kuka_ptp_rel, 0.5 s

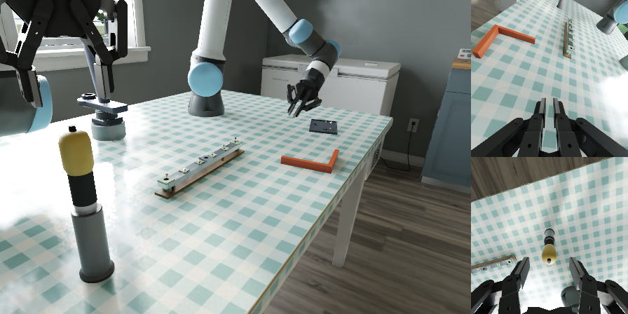R joints -14 -8 108 100 90 1, 508 -392 276, -1 1 -100, -26 -97 0, 63. L joints -37 10 126 95 56 59, 458 383 85, -9 -77 -63, -93 -17 33, 11. Camera 843 -585 342, -49 78 -39, 84 54 3

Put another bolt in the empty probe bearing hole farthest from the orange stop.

L: PTP_REL {A1 -13.19, A2 -11.54, A3 16.54, A4 36.37, A5 -3.46, A6 30.50}
